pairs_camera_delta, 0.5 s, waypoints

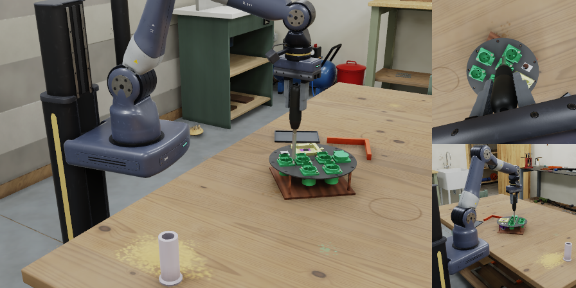R 205 -103 1347, 2 93 38, -79 -22 58, 31. Base. Camera 652, -2 -93 -38

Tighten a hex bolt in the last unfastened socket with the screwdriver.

position x=+0 y=+4 z=+2 grip=-31 | base forward=+0 left=+0 turn_left=+0.0
